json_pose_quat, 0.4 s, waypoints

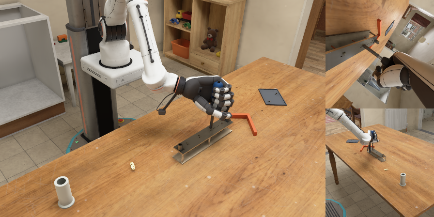R 804 -39 164, 99 1 -17, -4 98 -17, 0, tips 49 92 145, 29 60 90, 8 56 92, -14 51 85, -31 49 80. Base. Camera 1228 -779 717, -60 58 -55, 69 73 1
{"arm": {"position": [0.804, -0.039, 0.164], "rotation": [0.643, -0.071, 0.761, -0.052], "gripper": 0.000, "thumb": [0.049, 0.092, 0.145], "index": [0.029, 0.060, 0.090], "middle": [0.008, 0.056, 0.092], "ring": [-0.014, 0.051, 0.085], "little": [-0.031, 0.049, 0.080]}, "base": [0.000, 0.000, 0.000]}

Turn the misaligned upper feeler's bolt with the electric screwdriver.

{"arm": {"position": [0.802, -0.013, 0.163], "rotation": [0.643, -0.186, 0.742, 0.046], "thumb": [0.049, 0.093, 0.145], "index": [0.028, 0.064, 0.085], "middle": [0.007, 0.065, 0.086], "ring": [-0.015, 0.061, 0.079], "little": [-0.032, 0.056, 0.073]}, "base": [0.000, -0.001, 0.000]}
